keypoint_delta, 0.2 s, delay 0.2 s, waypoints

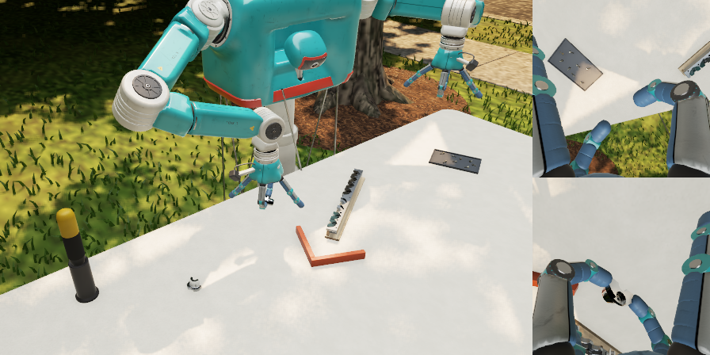R 3 669 957, 0 100 -1, 23 0 97, 28, tips 0 -22 111, 91 0 113, 0 20 111, -89 0 115. L 483 470 1195, 1 100 0, -43 0 -90, 37, tips 0 25 111, 95 0 110, 0 -25 111, -96 0 109. Base. Camera 734, 0 53 85, 100 0 0

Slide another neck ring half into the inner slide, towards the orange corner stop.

R581498547504501515498501486t500501499i500500500m500498498r498500498 L500500499500501506497500497i501500499m500501500r501500501 B500500500
